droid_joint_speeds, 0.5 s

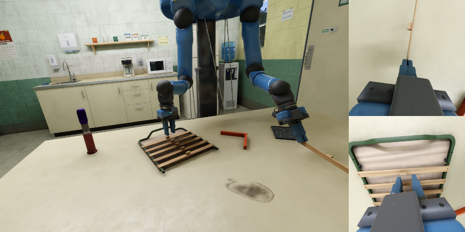R joints 32 1 100 1 -101 123, 390 -402 60, 0 2 -100, -43 90 2, 28. L joints -18 22 67 -16 -56 6, 671 80 68, 59 5 -81, -21 -95 -21, 3. Torso joints 715. Base. Camera 1150 -503 412, -93 16 -33, 20 98 -8

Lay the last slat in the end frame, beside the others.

[-0.19, 0.06, 0.01, 0.06, -0.10, -0.51, 0.66, -0.25, -0.23, 0.31, -0.55, 0.01, -0.13, 1.00, 0.000, 0.000, 0.000, 0.000]
